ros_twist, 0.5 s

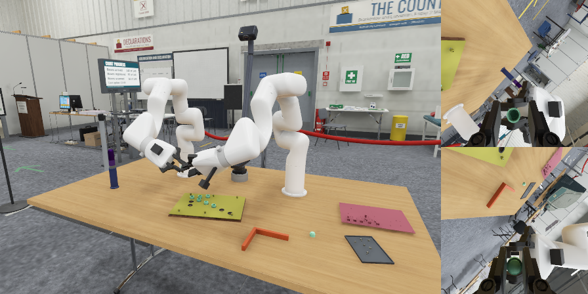R 548 -29 237, -2 91 -41, -64 30 71, 19. L 575 37 239, 2 -91 -40, 64 -30 71, 34. Camera 1371 569 547, -87 -44 -23, -45 89 -1

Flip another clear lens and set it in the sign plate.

right_twist: {linear: {x: 0.000, y: 0.000, z: 0.000}, angular: {x: 0.00, y: 0.00, z: 0.00}}
right_gripper: {position: 0.010}
left_twist: {linear: {x: -0.014, y: -0.028, z: -0.007}, angular: {x: 0.00, y: 0.00, z: 0.00}}
left_gripper: {position: 0.034}
